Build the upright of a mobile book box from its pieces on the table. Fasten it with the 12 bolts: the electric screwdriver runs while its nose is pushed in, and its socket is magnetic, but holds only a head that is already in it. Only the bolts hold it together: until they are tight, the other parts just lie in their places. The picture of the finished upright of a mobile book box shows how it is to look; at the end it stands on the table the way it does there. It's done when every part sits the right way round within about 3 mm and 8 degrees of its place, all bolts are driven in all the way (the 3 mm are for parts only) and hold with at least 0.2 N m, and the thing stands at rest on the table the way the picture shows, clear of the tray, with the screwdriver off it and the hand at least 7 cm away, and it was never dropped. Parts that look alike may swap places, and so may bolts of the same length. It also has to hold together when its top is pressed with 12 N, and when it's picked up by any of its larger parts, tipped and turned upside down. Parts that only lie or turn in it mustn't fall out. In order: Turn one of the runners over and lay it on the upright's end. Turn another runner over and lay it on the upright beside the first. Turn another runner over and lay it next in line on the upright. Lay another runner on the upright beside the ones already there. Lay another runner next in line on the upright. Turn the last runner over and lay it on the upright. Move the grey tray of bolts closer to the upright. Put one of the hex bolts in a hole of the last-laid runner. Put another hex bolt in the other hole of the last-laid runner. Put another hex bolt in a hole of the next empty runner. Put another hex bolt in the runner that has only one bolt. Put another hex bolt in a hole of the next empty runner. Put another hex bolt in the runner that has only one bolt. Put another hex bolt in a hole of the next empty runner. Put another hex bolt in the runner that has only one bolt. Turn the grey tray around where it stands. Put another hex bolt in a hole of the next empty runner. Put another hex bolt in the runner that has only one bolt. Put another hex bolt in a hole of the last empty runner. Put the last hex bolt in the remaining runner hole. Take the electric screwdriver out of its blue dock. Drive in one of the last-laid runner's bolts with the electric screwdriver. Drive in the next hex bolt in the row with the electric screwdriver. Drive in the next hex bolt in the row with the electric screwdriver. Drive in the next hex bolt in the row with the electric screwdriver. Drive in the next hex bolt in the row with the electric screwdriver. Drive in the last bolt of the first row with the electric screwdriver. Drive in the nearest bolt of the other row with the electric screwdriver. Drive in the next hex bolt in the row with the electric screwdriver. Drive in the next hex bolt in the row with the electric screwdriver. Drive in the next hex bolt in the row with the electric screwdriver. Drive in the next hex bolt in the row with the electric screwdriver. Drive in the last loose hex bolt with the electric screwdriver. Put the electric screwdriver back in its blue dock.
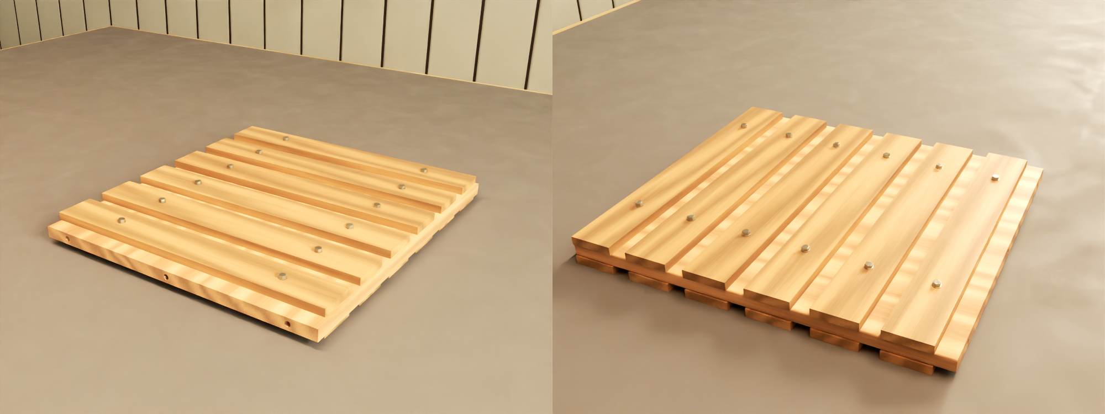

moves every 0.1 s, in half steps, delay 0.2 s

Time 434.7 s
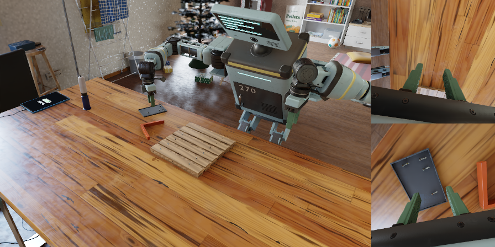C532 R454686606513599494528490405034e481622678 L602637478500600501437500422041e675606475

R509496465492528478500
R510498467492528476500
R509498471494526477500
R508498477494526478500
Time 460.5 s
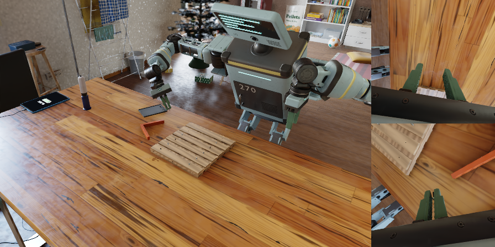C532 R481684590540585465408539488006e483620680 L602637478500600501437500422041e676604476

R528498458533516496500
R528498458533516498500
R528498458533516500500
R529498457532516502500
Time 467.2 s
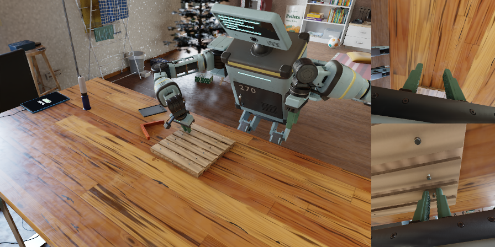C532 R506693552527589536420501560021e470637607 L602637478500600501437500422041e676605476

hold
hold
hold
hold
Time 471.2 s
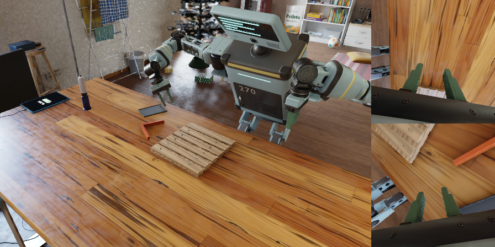C532 R478681604543580458410535474034e493615690 L602637478500600501437500422041e675606476

R470502549466488510500
R473504546468488510500
R479500537468488510500
R482502529467490512500
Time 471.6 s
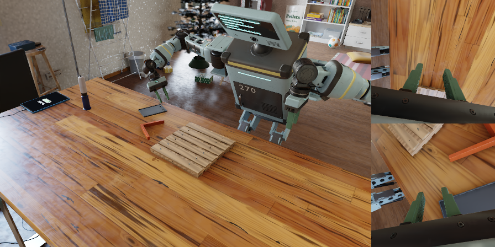C532 R471682615543570443411520458034e500616696 L602637478500600501437500422041e676605476

R485502524469490514500
R482512531476492510500
R475526546485496505500e502520502
R478536539493498503500
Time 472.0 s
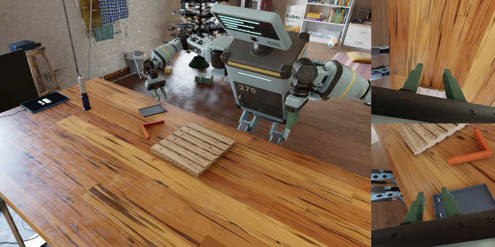C532 R468683621542559431414502450034e503618698 L602637478500600501437500422041e676605476

R490542521
R499532508
R500514502
hold
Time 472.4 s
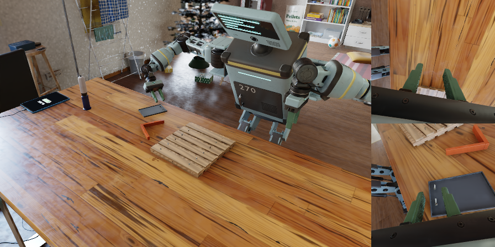C532 R465691627542557430414500449034e501621697 L602637478500600501437500422041e676605476

hold
hold
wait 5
R500506500500502500479
R498518500500506500500
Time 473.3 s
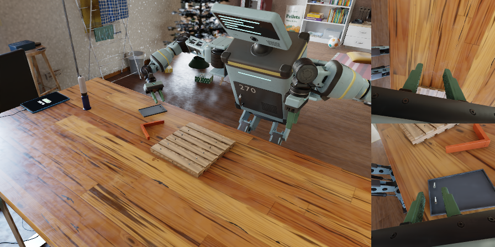C532 R465691627542558430414500449034e501621697 L602637478500600501437500422041e676605476

R498524498500506500500
R498522498
R500516500
R500510500
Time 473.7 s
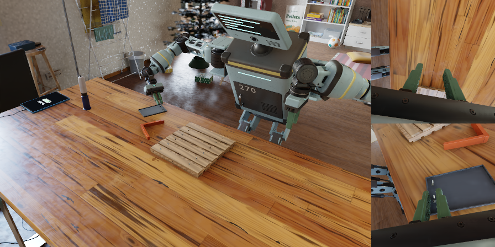C532 R464695626539558428412500452013e500622696 L602637478500600501437500422041e676605476

R500506500
hold
R496500497
R494500497
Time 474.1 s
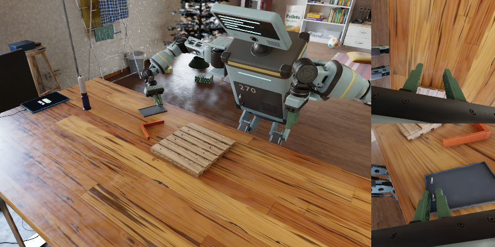C532 R464696627539558428412500452013e500622696 L602637478500600501437500422041e676605476

R494502497
R494502497
R494498497
R496490499
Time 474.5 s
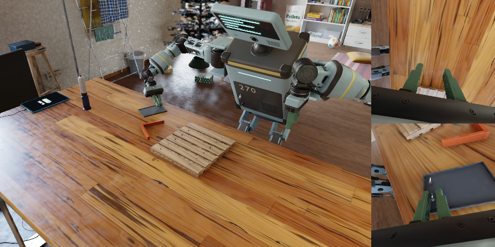C532 R463697626539558428412500452013e498622695 L602637478500600501437500422041e676605476

R500480502500500500521
R504470503
R506472503
R504486501
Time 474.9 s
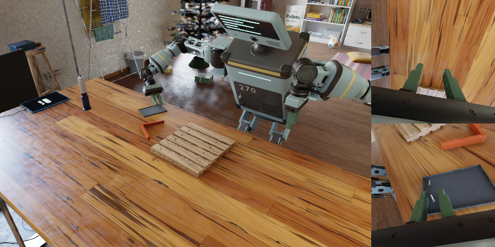C532 R463693626539558428412500452034e500621696 L602637478500600501437500422041e676605476

hold
hold
hold
hold
hold
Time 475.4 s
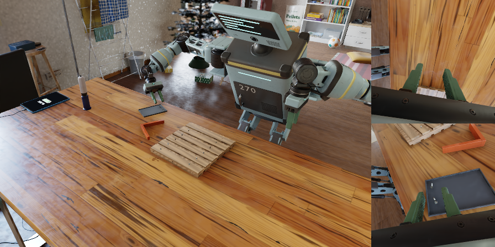C532 R463691626539558428412500452034e501621697 L602637478500600501437500422041e676605476

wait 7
R500500500500500500477
R500504500500494500500
R500508500500486500500e484510489
R502512500500478500500
R502516500500474500500
R502516502500476498500
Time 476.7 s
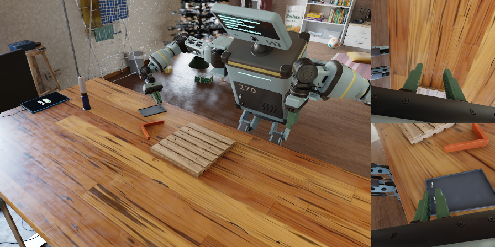C532 R463692626544558431416500446011e498622694 L602637478500600501437500422041e676604476

R502510500500480498500
R502508500500488500500
R500510500500494500500
R500510500
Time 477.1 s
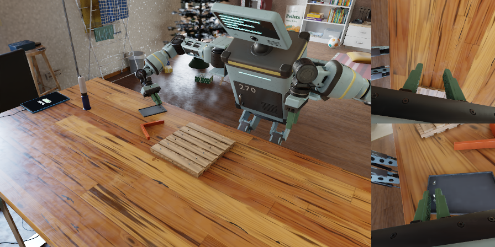C532 R464695626555557439426500433011e492623690 L602637478500600501437501422041e676604476

R500510500
R500510500
R500510500
hold
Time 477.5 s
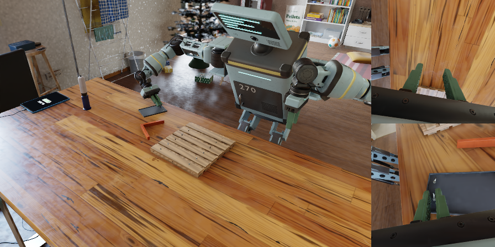C532 R464697626556557440427500431011e490623688 L602637478500600501437500422041e676604476

hold
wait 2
R500502500500500502489
hold
hold
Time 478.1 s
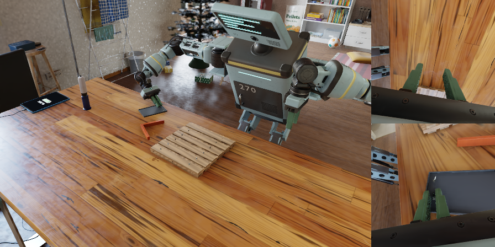C532 R464698626556557440427500431009e490624688 L602637478500600501437500422041e676604476

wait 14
R498500500
R500480500
R505456497
R517438485502500500500
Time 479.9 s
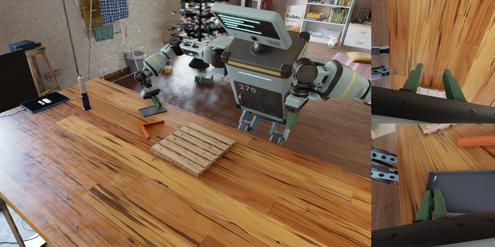C532 R464696626556557440427500431006e491623689 L602637478500600501437501422041e676604476

R530436469506500499500e530494526
R538458460516502501500
R541482453528504503500
R553498445534506504500
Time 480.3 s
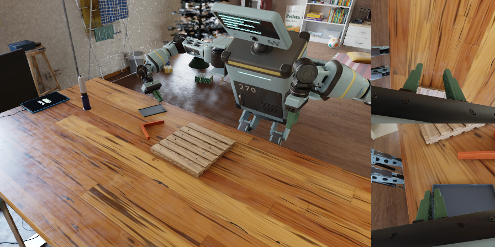C532 R468685622555560442427502432006e497621694 L602637478500600501437500422041e676604476

R564502433535508507500
R566500429535508509500e479496482
R567500427535508509500
R567500427533510508500
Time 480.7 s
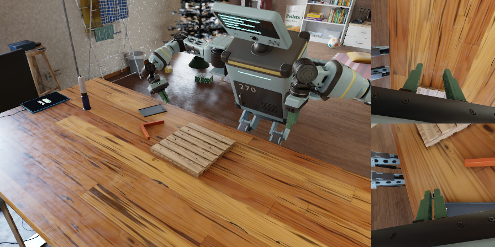C532 R481684609550575457424516437006e494619692 L602637478500600501437500422041e676604476

R567500425533510510500
R567498427535512511500
R567498427535512511500
R567498425532512512500
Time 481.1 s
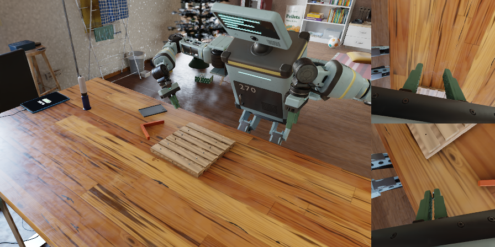C532 R495684593542587475418524448006e482621679 L602637478500600501437500422041e676604476

R565498427532512514500
R567498427532514516500
R569496427530514516500e461520328
R569494425529514518500
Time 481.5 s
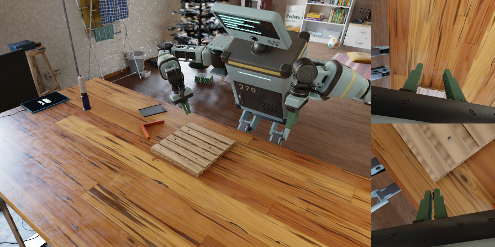C532 R511684575529596497411526463006e468628649 L602637478500600501437500422041e676604476

R567494425529512518500
R567494425529512518500
R567496427529514520500e542490331
R567494427527512521500
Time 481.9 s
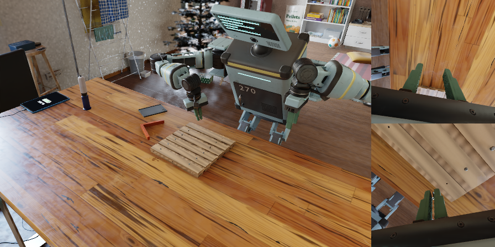C532 R524683561519597514406522475006e468630610 L602637478500600501437500422041e676605476

R566494429526512523500
R559496438526512523500
R548498450522510522500e574476400
R540504459515508517500e563468424
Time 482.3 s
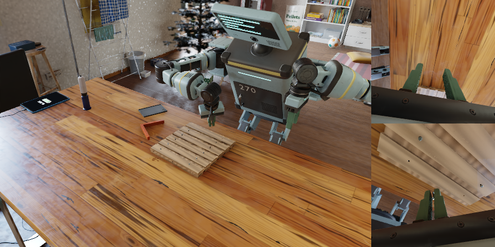C532 R538682546505594534401509488006e482627578 L602637478500600501437501422041e676605476

R533510465510506510500
R523520474
R515528483
R507528493
